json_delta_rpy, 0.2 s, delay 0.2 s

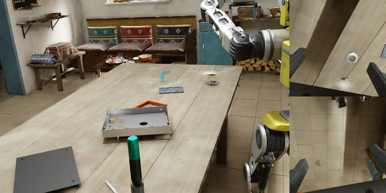R 280 -195 483, 0 0 -100, 5 100 0, 110. L 477 129 408, 0 0 -100, 5 100 0, 110. Base. Camera -1267 509 647, 93 9 -34, 7 -99 -7

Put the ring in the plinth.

{"right": {"position": {"x": 3.1, "y": 2.6, "z": 0.7}, "rotation": {"roll": 0.0, "pitch": 0.1, "yaw": 0.7}}, "left": {"position": {"x": -2.1, "y": 5.1, "z": 0.2}, "rotation": {"roll": 0.0, "pitch": 0.2, "yaw": 0.6}}, "base": {"forward": 21.9, "left": 0.0, "turn_left": -1.0}}
